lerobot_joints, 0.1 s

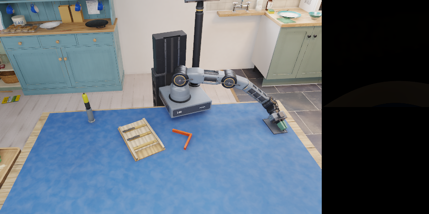R joints -64 84 43 -83 53 -63, 495 554 26, 90 4 -43, -5 100 -1, 6. Torso joints 475. Base. Camera 1340 -518 1085, -76 22 -61, 30 95 -3
{"j1.pos": -64.0, "j2.pos": 83.6, "j3.pos": 42.8, "j4.pos": -82.7, "j5.pos": 52.9, "j6.pos": -62.7, "grip.pos": 7, "t1.pos": 475.3, "forward.pos": 0.0, "left.pos": 0.0, "turn_left.pos": 0.0}

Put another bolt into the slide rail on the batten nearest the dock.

{"j1.pos": -64.1, "j2.pos": 82.9, "j3.pos": 43.8, "j4.pos": -82.8, "j5.pos": 52.9, "j6.pos": -62.4, "grip.pos": 0, "t1.pos": 475.3, "forward.pos": 0.0, "left.pos": 0.0, "turn_left.pos": 0.0}
